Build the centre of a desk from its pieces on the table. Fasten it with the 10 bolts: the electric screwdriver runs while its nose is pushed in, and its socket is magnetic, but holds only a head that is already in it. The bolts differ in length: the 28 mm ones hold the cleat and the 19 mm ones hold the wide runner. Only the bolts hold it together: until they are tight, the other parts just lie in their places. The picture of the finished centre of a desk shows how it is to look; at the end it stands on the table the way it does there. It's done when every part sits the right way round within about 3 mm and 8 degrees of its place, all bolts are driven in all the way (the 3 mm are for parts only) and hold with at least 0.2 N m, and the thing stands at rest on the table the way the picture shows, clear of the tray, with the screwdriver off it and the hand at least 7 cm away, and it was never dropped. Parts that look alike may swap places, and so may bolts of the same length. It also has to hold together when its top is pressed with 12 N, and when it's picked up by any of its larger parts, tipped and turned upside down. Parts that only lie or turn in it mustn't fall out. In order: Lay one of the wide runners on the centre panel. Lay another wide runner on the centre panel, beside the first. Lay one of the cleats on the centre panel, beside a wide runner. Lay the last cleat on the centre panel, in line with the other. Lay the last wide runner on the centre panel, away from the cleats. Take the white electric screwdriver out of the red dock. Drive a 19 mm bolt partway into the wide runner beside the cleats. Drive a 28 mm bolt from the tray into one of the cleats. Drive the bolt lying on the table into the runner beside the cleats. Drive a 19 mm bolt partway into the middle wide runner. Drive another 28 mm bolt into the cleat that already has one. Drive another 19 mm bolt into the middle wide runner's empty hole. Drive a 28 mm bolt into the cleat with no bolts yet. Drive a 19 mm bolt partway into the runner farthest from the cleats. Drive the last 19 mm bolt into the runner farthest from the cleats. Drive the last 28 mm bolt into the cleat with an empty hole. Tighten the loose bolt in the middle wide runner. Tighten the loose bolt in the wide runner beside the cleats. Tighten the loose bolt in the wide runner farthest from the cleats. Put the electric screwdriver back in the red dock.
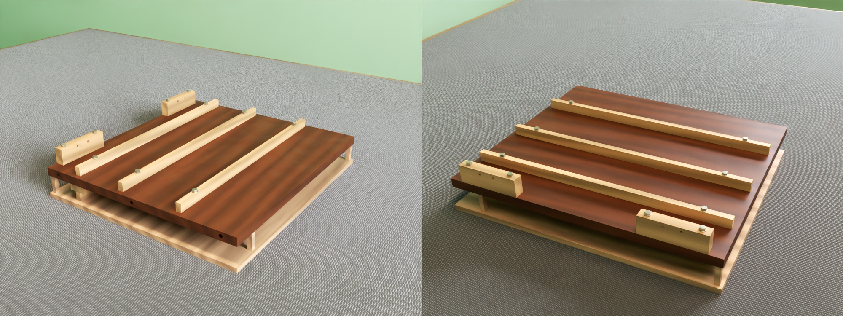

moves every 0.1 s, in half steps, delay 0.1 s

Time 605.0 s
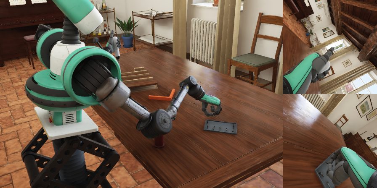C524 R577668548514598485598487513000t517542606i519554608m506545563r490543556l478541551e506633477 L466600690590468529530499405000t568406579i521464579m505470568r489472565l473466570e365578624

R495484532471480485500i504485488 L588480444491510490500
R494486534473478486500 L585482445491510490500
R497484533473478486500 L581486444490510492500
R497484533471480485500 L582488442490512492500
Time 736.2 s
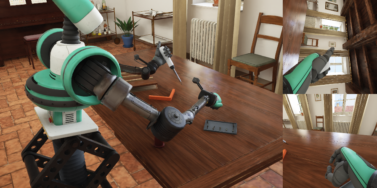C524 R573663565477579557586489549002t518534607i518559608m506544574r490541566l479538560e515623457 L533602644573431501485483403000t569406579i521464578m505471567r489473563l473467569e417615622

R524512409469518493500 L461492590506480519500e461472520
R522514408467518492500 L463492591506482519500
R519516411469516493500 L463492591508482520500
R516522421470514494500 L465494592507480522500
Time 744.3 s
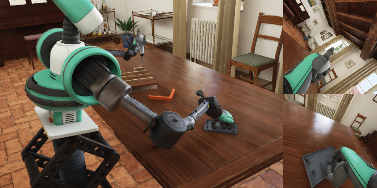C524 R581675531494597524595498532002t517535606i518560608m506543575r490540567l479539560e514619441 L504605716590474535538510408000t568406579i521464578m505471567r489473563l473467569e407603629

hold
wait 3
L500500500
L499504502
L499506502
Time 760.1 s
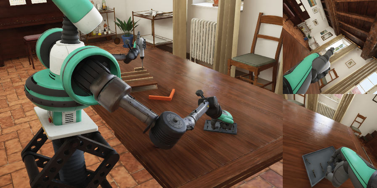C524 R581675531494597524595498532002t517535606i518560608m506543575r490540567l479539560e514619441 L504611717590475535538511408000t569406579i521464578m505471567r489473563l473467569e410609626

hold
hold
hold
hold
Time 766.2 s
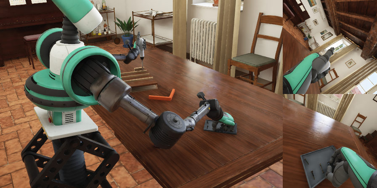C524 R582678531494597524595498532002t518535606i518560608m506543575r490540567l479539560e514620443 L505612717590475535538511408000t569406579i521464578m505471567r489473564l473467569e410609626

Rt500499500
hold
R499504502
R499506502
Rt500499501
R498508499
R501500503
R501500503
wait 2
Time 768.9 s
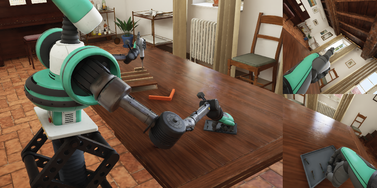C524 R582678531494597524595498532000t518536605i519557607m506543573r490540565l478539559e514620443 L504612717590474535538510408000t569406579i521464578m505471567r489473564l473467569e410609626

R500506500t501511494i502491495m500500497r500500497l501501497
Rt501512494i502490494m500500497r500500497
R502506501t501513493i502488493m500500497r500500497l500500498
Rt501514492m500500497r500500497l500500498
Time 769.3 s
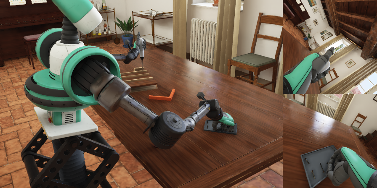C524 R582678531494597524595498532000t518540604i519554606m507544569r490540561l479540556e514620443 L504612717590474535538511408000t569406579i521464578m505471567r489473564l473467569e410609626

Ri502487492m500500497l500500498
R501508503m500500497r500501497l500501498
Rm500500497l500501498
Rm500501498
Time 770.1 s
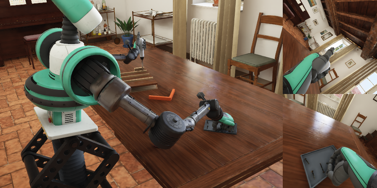C524 R582678531494597524595498532000t518541605i520553607m506545563r490542556l478542551e514620443 L504612717590474535538511408000t569406579i521464578m505471567r489473564l473467569e410609626

hold
hold
hold
hold
R500508500
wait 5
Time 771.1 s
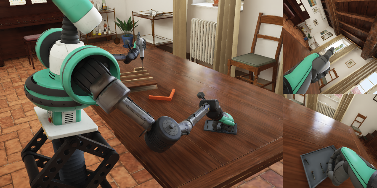C524 R582678531494597524595498532000t518541605i520553607m506545563r490543556l478542551e510625445 L504612717590474535538510408000t569406579i521464578m505471567r489473564l473467569e410609626

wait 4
R500504500 L500512500
R500496500 L500506500
R500488500 L498494499
R500480500i503487490 L496480499
R500478500 L496472499
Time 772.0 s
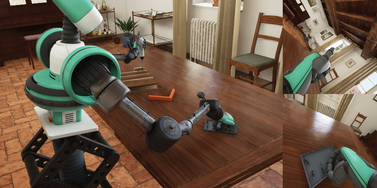C524 R582677531494597524595498532000t518541605i520553607m506545563r490543556l478542551e510625444 L505611717590475535538510408000t569406579i521464578m505471567r489473564l473467569e409609626

L496466499
L499470497
Lr499498495
Rt502513491
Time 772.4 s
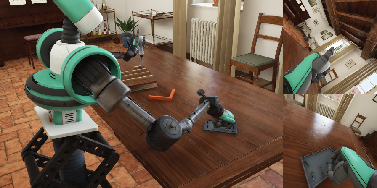C524 R582674531494597524595498532000t518541605i519553607m507545563r490543556l478542551e511624444 L504607717590474535538510408000t568406579i521464578m505471567r489473563l473467569e407608627

hold
hold
Ri503487491
hold
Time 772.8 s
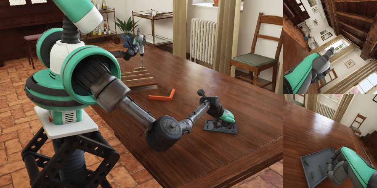C524 R582675531494597524595498532000t518541605i519553607m507545563r490543556l478542551e511624444 L504606717590474535538510408000t568406579i521464578m505471567r489473563l473467569e407608627

L499498497
hold
hold
hold
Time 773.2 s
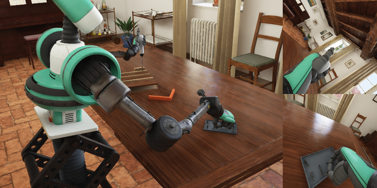C524 R582675531494597524595498532000t518541605i519553607m507545563r490543556l478542551e511624444 L504606717590474535538510408000t568406579i521464578m505471567r489473563l473467569e407608627

hold
hold
hold
L500498500
hold
hold
Ri503487490
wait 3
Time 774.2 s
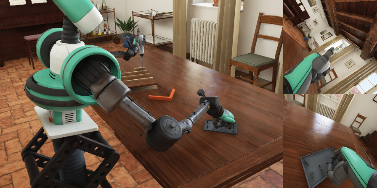C524 R582675531494597524595498532000t518541605i519553607m507545563r490543556l478542551e511624444 L504606717590474535538510408000t568406579i521464578m505471567r489473563l473467569e407608627

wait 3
Rt502513492
hold
hold
R500498500
R499492502 L503496491498500499500
R498486506502498501500 L510494478496500499500
R495478520508496501500 L517492457493498495500
R489474536515494501500 L524490438491498490500
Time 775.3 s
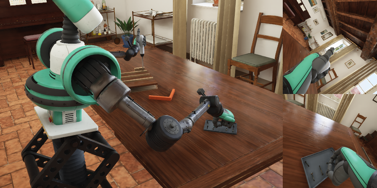C524 R582673532494597524595498532000t518541605i519553607m507545563r490543556l478542551e511624444 L505606715590474535538509408000t568406579i521464578m505471567r489473563l473467569e406608627

R480474561523492502500 L532488422485498488500e492510497
R476478579529488502500 L538486412484498486500
R474482591533486503500 L542486405484496486500
R475484595535486502500 L543490403484496486500e520518490
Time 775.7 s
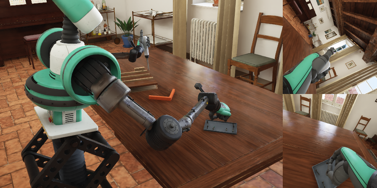C524 R579668544491592538592494538000t518541605i519553607m507545563r490543556l478542551e511626448 L511603700587470539540496408000t568406579i521464578m505471567r489473563l473467569e405611626

R477484596535486502500 L545494404482496485500
R478484592535486502500 L547498404483496483500
R481484589535486502500 L547502404485496484500
R482486587535486502500 L546504406485496484500e556526469
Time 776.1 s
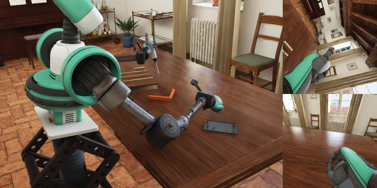C524 R573665565484580558588485545000t518541605i519553607m507545563r490543556l478542551e510629458 L520603680582466546542481411000t568406579i521464578m505471567r489473563l473467569e411616623

R479486588535486502500 L546504408483494483500
R475486589535486502500 L543502409483494483500
R477490581531488503500 L544502407483494483500e564520457
R481490572527490501500 L546502406483494483500
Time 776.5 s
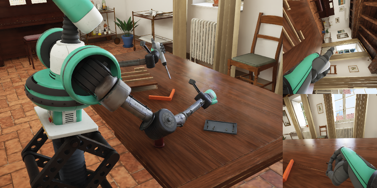C524 R569661584475563574583475549000t518541605i519553607m507545563r490543556l478542551e508631472 L530604661576463554542465416000t568406579i521464578m505471567r489473563l473467569e423622615

R488494553521492501500 L551506406483494483500
R492498533515494501500 L551514410482496485500e570508440
R497498516 L547518417486496486500
L541522427487496489500
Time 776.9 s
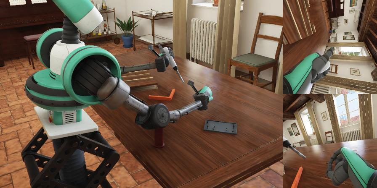C524 R566660597469550581581469550000t518541605i519553607m507545563r490543556l478542551e504631487 L541606640568461562540449424000t568406579i521464578m505471567r489473563l473467569e441625601

L532522446492498493500
L523518466495500496500e526494473
L513512481
L507508492
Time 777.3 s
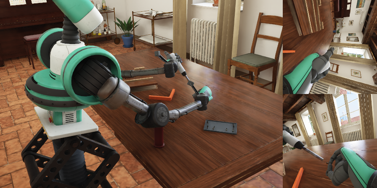C524 R566660597469550581581469550000t518541605i519553607m507545563r490543556l478542551e504631487 L547611631565460565538444427000t568406579i521464578m505471567r489473563l473467569e447625594

hold
hold
hold
L498498499
L498498499498500499500
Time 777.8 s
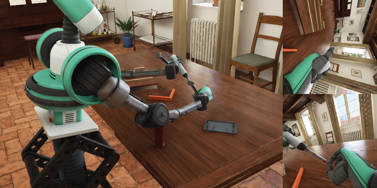C524 R566660597469550581581469550000t518541605i519553607m507545563r490543556l478542551e504631487 L548612629565460565538443427000t568406579i521464578m505471567r489473563l473467569e448624593

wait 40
R500498500
R503496503
R501494504
R497494503
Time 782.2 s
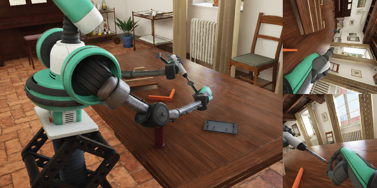C524 R566660597469550581581469550000t518541605i519553607m507545563r490543556l478542551e504630488 L548612629565460565538443427000t568406579i521464578m505471567r489473563l473467569e448624593

R497496501
R502496501
R504496501
R501500503
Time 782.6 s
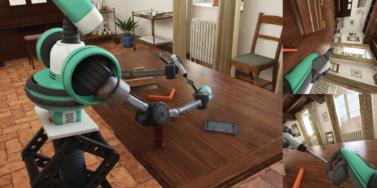C524 R566659598469550581581469550000t518541605i519553607m507545563r490543556l478542551e504630488 L548612629565460565538443427000t568406579i521464578m505471567r489473563l473467569e448624593

R497500501
R495498496
hold
R500498500
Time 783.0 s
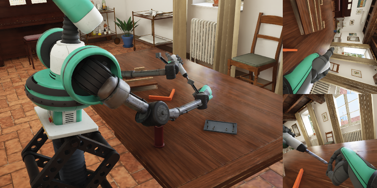C524 R566659598469550581581469550000t518541605i519553607m507545563r490543556l478542551e504630488 L548612630565460565538443427000t568406579i521464578m505471567r489473563l473467569e448624593

hold
R497498501i503486489
R496498499
R499498497
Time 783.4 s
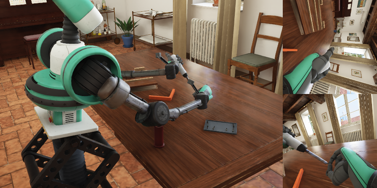C524 R566659598469550581581469550000t518541605i519553607m507545563r490543556l478542551e504630488 L548612630565460565538443427000t568406579i521464578m505471567r489473563l473467569e448624593

hold
R501498503
hold
R496498499
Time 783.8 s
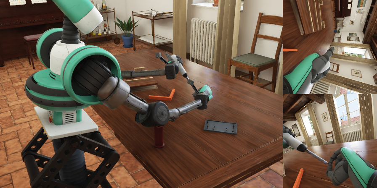C524 R566659598469550581581469550000t518541605i519553607m507545563r490543556l478542551e504630488 L548612630565460565538443427000t568406579i521464578m505471567r489473563l473467569e447624593

R496496499
R500496500
R501494503
R499496504
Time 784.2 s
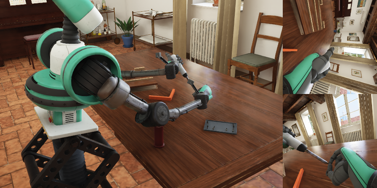C524 R566659598469550581581469550000t518541605i519553607m507545563r490543556l478542551e504630488 L548612630565460565538443427000t568406579i521464578m505471567r489473563l473467569e447624593

R497498503
hold
hold
hold
hold
hold
hold
hold
Rt502513493
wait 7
R497496501
L501498496501504496500
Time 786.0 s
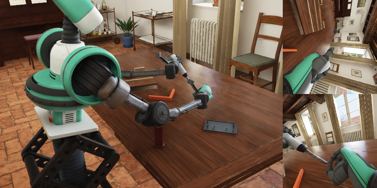C524 R566659598469550581581469550000t518541605i519553607m507545563r490543556l478542551e504630488 L548612630565460565538443427000t568406579i521464578m505471567r489473563l473467569e447624594

R497496501499498502500 L501496492510514491500
R496496501497496501500 L501494490514522484500
R495496502497496501500 L501492490517524483500
R497494503497496501500 L500492489517524483500
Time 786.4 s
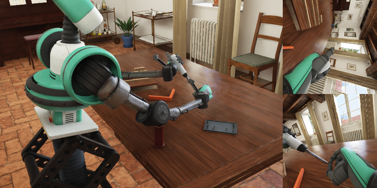C524 R566658598467550580580470552000t518541605i519553607m507545563r490543556l478542551e505629488 L548611628569451554525447419000t568406579i521464578m505471567r489473563l473467569e444626596

R497494503497496503500 L498494489517524483500
R500496500497496503500 L499492491517524483500
R500498500497496501500 L499494491516524485500e477494528
R499498502497496501500 L497494490516524485500
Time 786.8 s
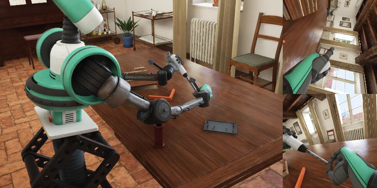C524 R565658598464551578579473554000t518541605i519553607m507545563r490543556l478542551e506628489 L548609625570438534504456410000t568406579i521464578m505471567r489473563l473467569e438627601

R498498499497496503500 L495494490519524483500
R498498499497496503500 L496494488519524483500
R500498500497496501500 L496494488516524485500
R500498500497496501500 L495494490516526485500
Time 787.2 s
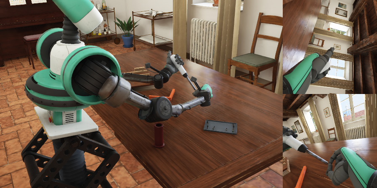C524 R565658598461552576578475557000t518541605i519553607m507545563r490543556l478542551e507626490 L547608622567427513484468407000t568406579i521464578m505471567r489473563l473467569e434626606

R498498499497496503500 L494496492516526485500
R497500501497496503500 L496498492513520488500
L498498495
hold
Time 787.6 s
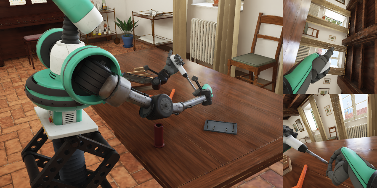C524 R565658598458553574577478560000t518541605i519553607m507545563r490543556l478542551e508624492 L546607620560420495466480408000t568406579i521464578m505471567r489473563l473467569e432624609

hold
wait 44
Rt502509495i502490492
Rt501503499i501497498
Rt500499500i500501500
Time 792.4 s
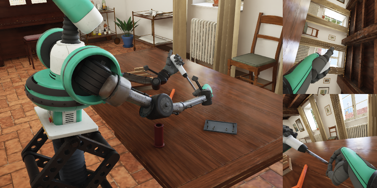C524 R565658599458553574577478560000t518541605i519553607m507545563r490543556l478542551e508624492 L546607620560420495466481408000t568406579i521464578m505471567r489473563l473467569e432624609

Rt500498500i500502500
Rt500498500
Rt500497500i499503500
Rt500495500i499505500m500499502r500499502l500499501
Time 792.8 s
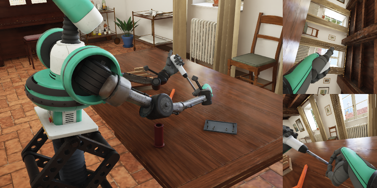C524 R565658599458553574577477560000t518539605i520555607m507545563r490543556l478542551e508624492 L546608620560420495466481408000t568406579i521464578m505471567r489473563l473467569e432624609

Ri499505501m500499506r500498504l500498504
Rt499496501r500497505l500499503
Rm500500506r500499506l501499505
Rm500500506
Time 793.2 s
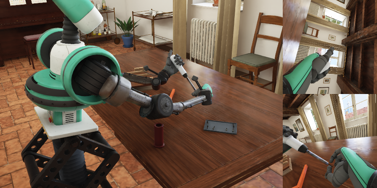C524 R565658599458553574577478560003t518534606i518560608m507544568r490540560l478540554e508624492 L546607620560420495466480408000t568406579i521464578m505471567r489473563l473467569e432624609

Rr500500504l500500503
Rl500500502
Rm500500501
Rr500500501l501499502 L500496500502500501500
hold
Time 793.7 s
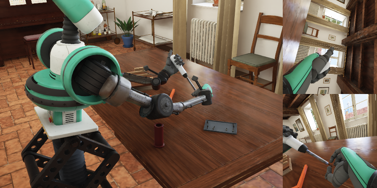C524 R565658599458553574577478560004t517533606i518561608m507544574r490540565l478540558e508624492 L546607620560420495466480408000t568406579i521464578m505471567r489473563l473467569e432624609

hold
hold
hold
hold
L498498499
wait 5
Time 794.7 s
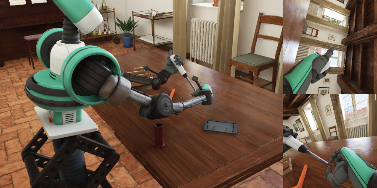C524 R565658599458553574577478560004t517533606i518561608m507543574r490540566l479539560e508624492 L546607620560421494466481408000t568406579i521464578m505471567r489473563l473467569e432624609

hold
hold
hold
hold
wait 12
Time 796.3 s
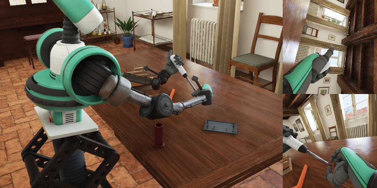C524 R565658599458553574577478560004t517533606i518561608m507543574r490540566l479539560e508624492 L546607620560421494466481408000t568406579i521464578m505471567r489473563l473467569e432624609

hold
hold
hold
hold
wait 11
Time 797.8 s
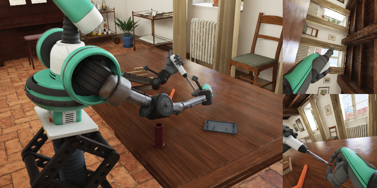C524 R565658599458553574577478560004t517533606i518561608m507543574r490540566l479539560e508624492 L546607620560421494466481408000t568406579i521464578m505471567r489473563l473467569e432624609

hold
hold
hold
hold
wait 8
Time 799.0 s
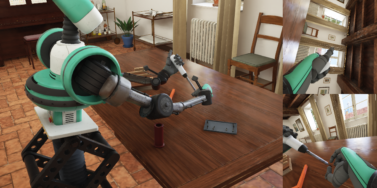C524 R565658599458553574577478560004t517533606i518561608m507543574r490540566l479539560e508624492 L546607620560421494466481408000t568406579i521464578m505471567r489473563l473467569e432624609

hold
hold
hold
hold
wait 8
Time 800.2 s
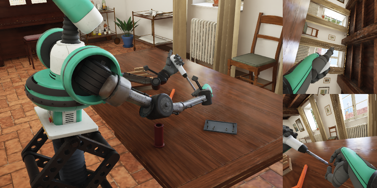C524 R565658599458553574577478560004t517533606i518561608m507543574r490540566l479539560e508624492 L546607620560421494466481408000t568406579i521464578m505471567r489473563l473467569e432624609

hold
hold
hold
hold
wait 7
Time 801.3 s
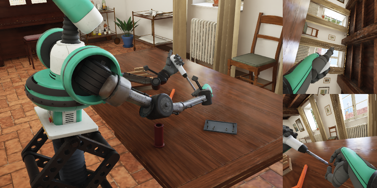C524 R565658599458553574577478560004t517533606i518561608m507543574r490540566l479539560e508624492 L546607620560421494466481408000t568406579i521464578m505471567r489473563l473467569e432624609

hold
hold
hold
hold
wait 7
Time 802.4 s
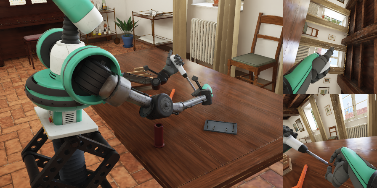C524 R565658599458553574577478560004t517533606i518561608m507543574r490540566l479539560e508624492 L546607620560421494466481408000t568406579i521464578m505471567r489473563l473467569e432624609

hold
hold
hold
hold
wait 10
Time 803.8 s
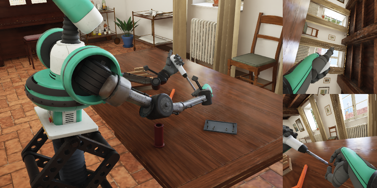C524 R565658599458553574577478560004t517533606i518561608m507543574r490540566l479539560e508624492 L546607620560421494466481408000t568406579i521464578m505471567r489473563l473467569e432624609

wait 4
R502500494 L497494501
R507500487498502499500 L494490506
R509500474492506497500 L487484512
R512500462488510498500 L481478517502498501500
R510504448482514498500e517510421 L473476533502492505500e471484528
